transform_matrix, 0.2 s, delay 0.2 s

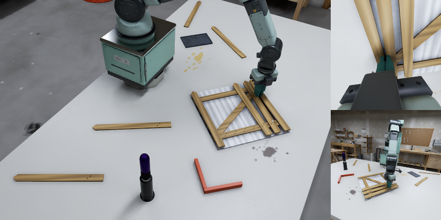R 504 132 35, -1 1 -100, -69 -73 0, 5. Camera 681 -920 958, -36 59 -72, 85 52 0
matrix: 0.725 -0.688 -0.011 0.504 -0.688 -0.726 0.012 0.132 -0.016 -0.001 -1.000 0.035; gripper: 0.005

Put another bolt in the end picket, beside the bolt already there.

matrix: 0.725 -0.688 -0.011 0.503 -0.688 -0.725 0.012 0.132 -0.016 -0.001 -1.000 0.050; gripper: 0.006
